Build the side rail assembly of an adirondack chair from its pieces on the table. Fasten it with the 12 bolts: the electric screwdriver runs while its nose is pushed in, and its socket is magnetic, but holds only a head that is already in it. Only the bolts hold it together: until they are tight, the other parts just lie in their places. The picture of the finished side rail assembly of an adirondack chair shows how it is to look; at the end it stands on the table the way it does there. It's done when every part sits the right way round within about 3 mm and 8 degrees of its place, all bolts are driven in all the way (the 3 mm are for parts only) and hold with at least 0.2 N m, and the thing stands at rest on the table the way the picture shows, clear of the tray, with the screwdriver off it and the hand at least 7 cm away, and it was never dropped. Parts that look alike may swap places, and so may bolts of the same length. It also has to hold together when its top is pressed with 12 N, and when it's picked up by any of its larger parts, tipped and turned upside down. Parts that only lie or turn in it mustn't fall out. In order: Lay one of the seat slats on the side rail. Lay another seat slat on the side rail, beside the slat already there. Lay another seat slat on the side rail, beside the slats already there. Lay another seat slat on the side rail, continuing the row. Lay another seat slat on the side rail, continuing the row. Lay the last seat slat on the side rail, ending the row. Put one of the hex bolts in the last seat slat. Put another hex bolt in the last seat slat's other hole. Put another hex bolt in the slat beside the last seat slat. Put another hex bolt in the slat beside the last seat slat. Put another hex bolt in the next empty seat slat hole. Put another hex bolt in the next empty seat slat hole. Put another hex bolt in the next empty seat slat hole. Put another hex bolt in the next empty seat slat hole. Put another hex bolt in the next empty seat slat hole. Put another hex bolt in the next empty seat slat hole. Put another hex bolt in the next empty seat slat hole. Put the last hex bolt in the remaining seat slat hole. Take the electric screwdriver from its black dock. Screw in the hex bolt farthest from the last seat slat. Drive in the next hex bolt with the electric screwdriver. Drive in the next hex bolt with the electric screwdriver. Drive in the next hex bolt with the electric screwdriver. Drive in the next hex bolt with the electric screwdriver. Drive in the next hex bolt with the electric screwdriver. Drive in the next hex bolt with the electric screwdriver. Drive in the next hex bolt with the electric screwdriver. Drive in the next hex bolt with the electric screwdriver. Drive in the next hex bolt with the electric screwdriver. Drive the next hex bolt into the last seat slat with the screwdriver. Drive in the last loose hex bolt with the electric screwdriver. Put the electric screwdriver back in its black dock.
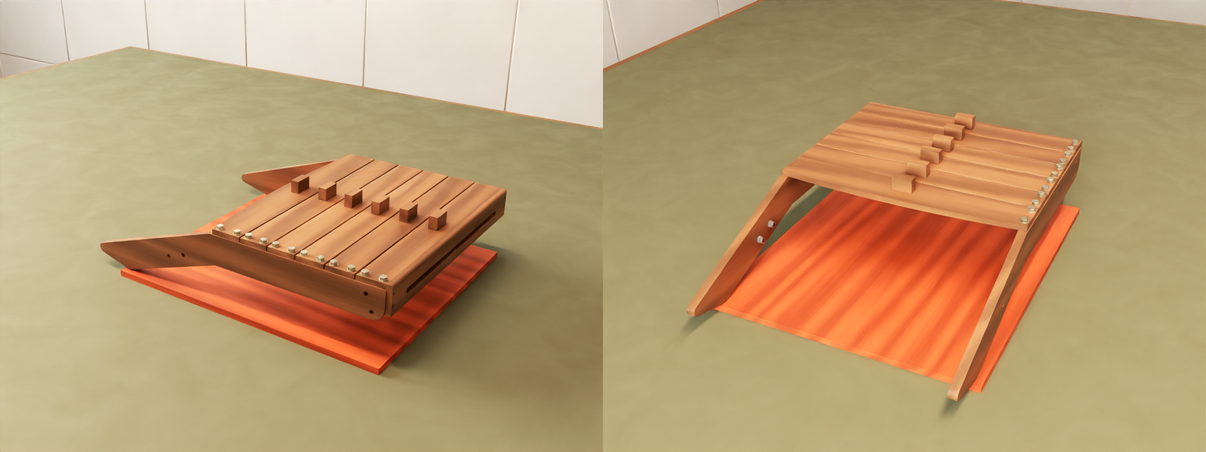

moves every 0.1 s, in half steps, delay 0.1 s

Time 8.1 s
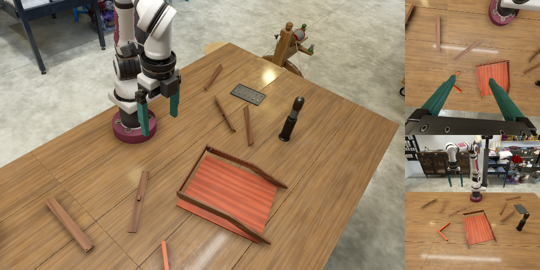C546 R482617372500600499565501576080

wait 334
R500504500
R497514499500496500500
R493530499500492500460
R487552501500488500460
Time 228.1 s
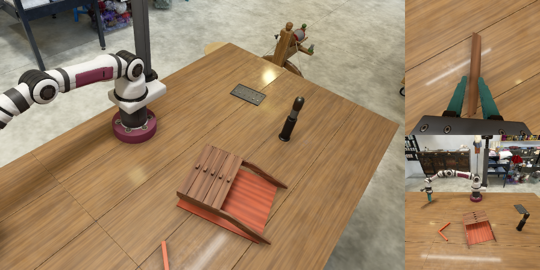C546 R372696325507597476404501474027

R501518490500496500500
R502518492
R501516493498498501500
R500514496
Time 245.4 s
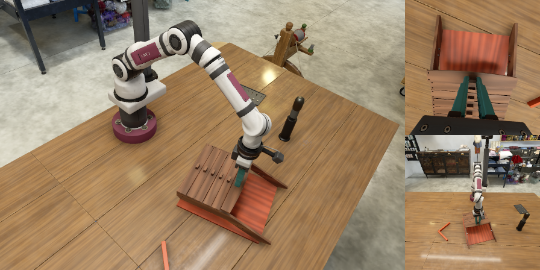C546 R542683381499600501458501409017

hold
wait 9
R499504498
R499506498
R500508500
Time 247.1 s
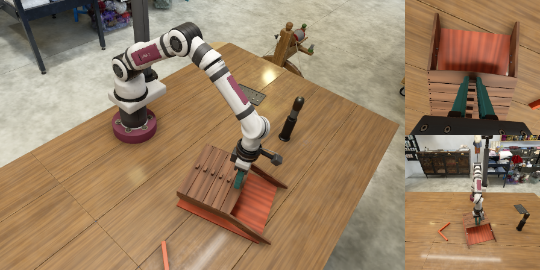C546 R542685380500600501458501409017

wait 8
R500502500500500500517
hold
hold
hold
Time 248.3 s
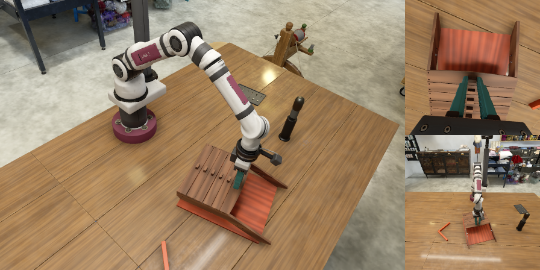C546 R541685380500600501458501409028

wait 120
R500498500
R500494500
R501490502
R500482504500498500500
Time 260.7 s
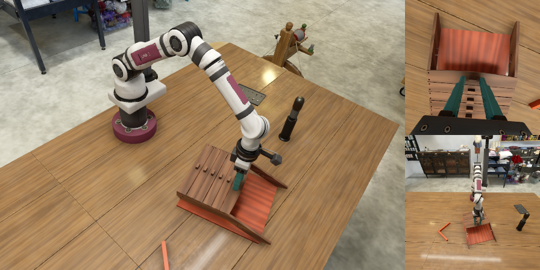C546 R541685380500600501458501409034

R502476512500496500477
R506474531500490500500
R510478554500484500500
R516484576500478500500
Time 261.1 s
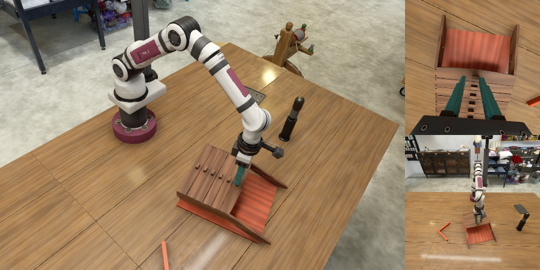C546 R542680384500600501461501408024

R520490592500474500500
R521494603501470502500
R520500608503470501500
R522506607503470501500
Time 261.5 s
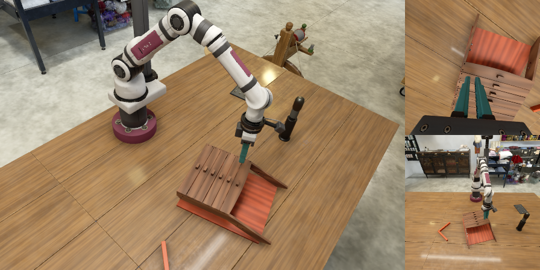C546 R546678403499600500480499402011

R521510606503468501500
R521514606503468501500
R522518607502470499500
R523520609502470499500
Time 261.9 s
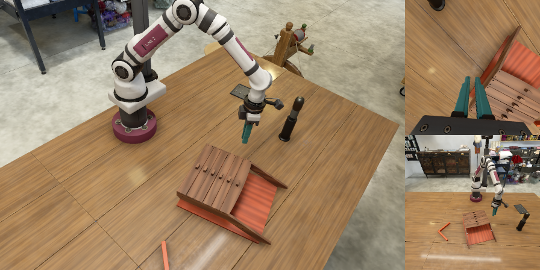C546 R550680425499600499503499400011

R522520607503470501500
R522520607503468501500
R522520607503468498500
R521520606503470498500
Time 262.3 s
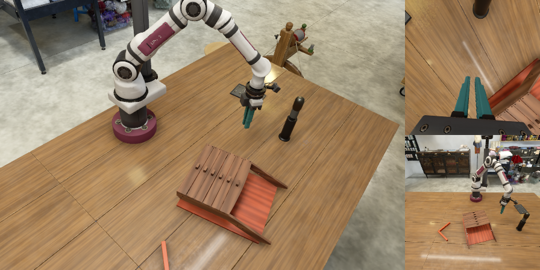C546 R555684448498600499526499403011

R521520606503470501500
R522520607503470501500
R523522609503468498500
R523522609503468498500
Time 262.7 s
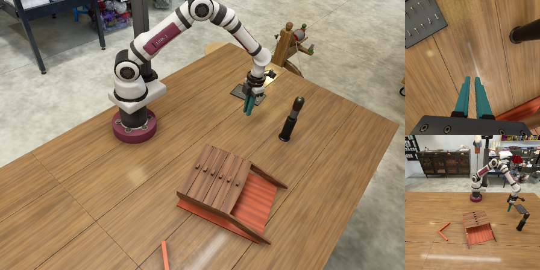C546 R559688471498600499547500412011

R522522607502470499500
R521522606502470499500
R521520603503470498500
R520518592503472498500
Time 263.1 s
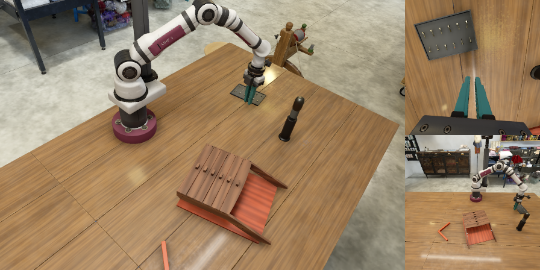C546 R563693494499600498566500425011

R516516576502478499500
R510510554502484499500
R507506533503490498500
R504504516
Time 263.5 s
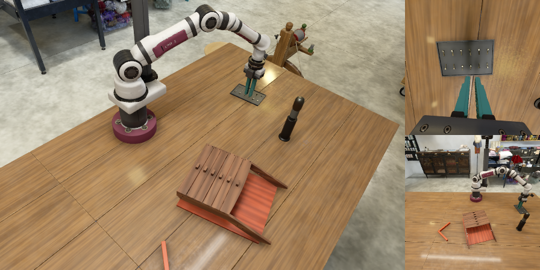C546 R566695509499600498577500436011

hold
hold
hold
hold
hold
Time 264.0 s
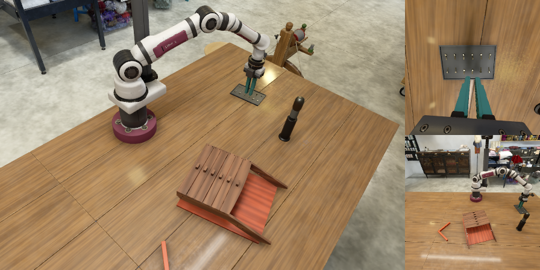C546 R567696512500600500579500438011

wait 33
R501502502
R506508506
R510514513
R514524520
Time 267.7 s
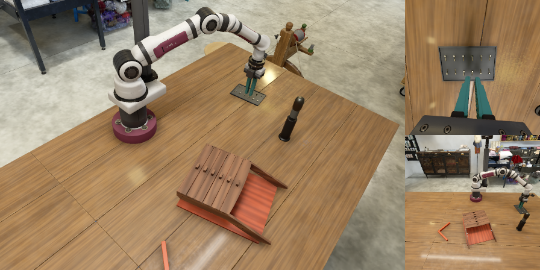C546 R567697512499600500579500438011

R515530519500502500500
R510528513
R504522507
R502514503
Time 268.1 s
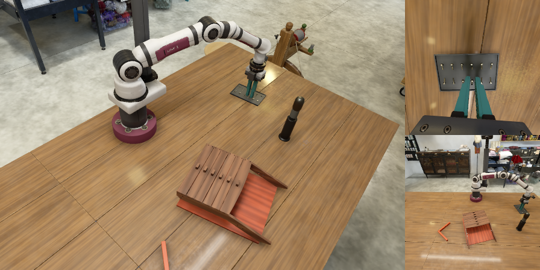C546 R570703516499600499578500437011

hold
R501504502500500500489
hold
hold
